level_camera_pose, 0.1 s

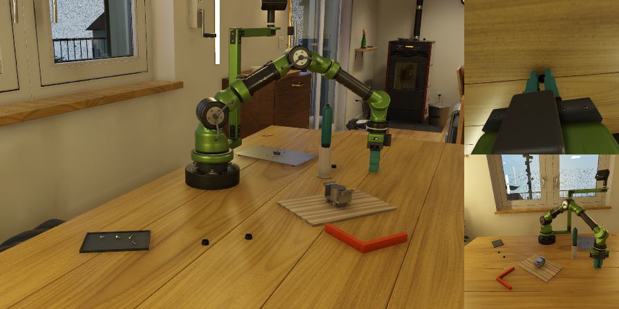R 473 464 1588, 0 100 -1, -35 -1 -94, 16. Camera 1244, 0 26 97, 100 -1 0
R618616647500600499465499406016

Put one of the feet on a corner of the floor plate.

R618612647500600499465499406000
